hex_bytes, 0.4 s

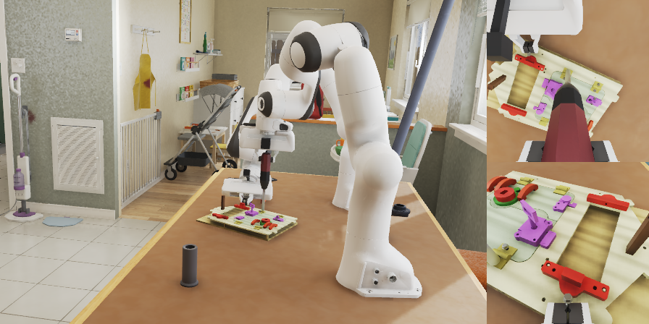R 30 552 1788, -14 50 -86, -99 0 16, 2. L 98 362 1719, -1 100 1, 99 1 -16, 34. Camera 590, 1 22 98, 100 -4 0

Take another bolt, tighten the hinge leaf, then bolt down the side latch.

800800800800800800FFF79B7C8770800800800FFF
